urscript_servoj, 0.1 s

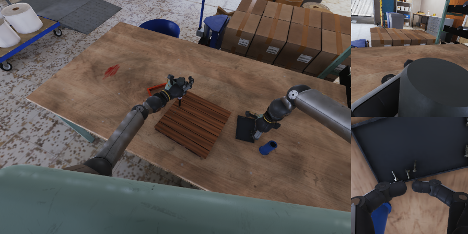R joints 54 49 -75 76 -70 -20 130, 529 -354 26, 3 0 -100, 94 -33 3, 6, tips 0 -13 129, 23 103 129, 0 11 130, -23 103 129. L joints 15 9 -18 76 -23 9 102, 700 15 195, 77 -64 3, -64 -77 3, 0, tips 0 1 139, 23 31 53, 0 17 78, -23 34 48. Torso joints 815. Base. Camera 122 8 766, 51 7 -86, 14 -99 0
servoj([0.9455, 0.8466, -1.3107, 1.3327, -1.2203, -0.3484, 2.2734]) # right
rq_move(243) # right
set_thumb([0.000, -0.013, 0.129]) # right
set_index([0.023, 0.103, 0.129]) # right
set_middle([0.000, 0.011, 0.130]) # right
set_ring([-0.023, 0.103, 0.129]) # right
servoj([0.2554, 0.1509, -0.3161, 1.3192, -0.4068, 0.1652, 1.7818]) # left
rq_move(255) # left
set_thumb([0.000, 0.001, 0.139]) # left
set_index([0.023, 0.031, 0.053]) # left
set_middle([0.000, 0.017, 0.078]) # left
set_ring([-0.023, 0.034, 0.048]) # left
set_torso([0.815])
set_base([0.000, 0.000, 0.0000])

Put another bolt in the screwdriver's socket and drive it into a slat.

servoj([0.9377, 0.8481, -1.3242, 1.3416, -1.1869, -0.3600, 2.2053]) # right
set_index([0.023, 0.102, 0.130]) # right
set_middle([0.000, 0.011, 0.131]) # right
set_ring([-0.023, 0.102, 0.129]) # right
servoj([0.2555, 0.1474, -0.3178, 1.2962, -0.4045, 0.1969, 1.7716]) # left
set_thumb([0.000, -0.010, 0.134]) # left
set_index([0.021, -0.010, 0.020]) # left
set_middle([0.002, -0.011, 0.018]) # left
set_ring([-0.021, -0.012, 0.019]) # left
